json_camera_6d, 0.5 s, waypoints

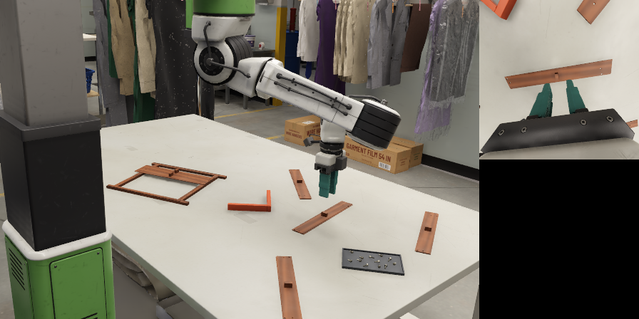R 260 93 1519, -3 95 31, 63 -22 74, 30. Base. Camera 644, 3 -95 -32
{"arm": {"position": [0.260, 0.093, 1.519], "rotation": [-0.775, -0.221, 0.592, 0.631, -0.222, 0.743], "gripper": 0.030}, "base": [0.000, 0.000, 0.000]}

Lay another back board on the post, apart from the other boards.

{"arm": {"position": [0.255, 0.142, 1.530], "rotation": [-0.765, -0.222, 0.605, 0.644, -0.224, 0.731], "gripper": 0.027}, "base": [0.000, 0.000, 0.000]}
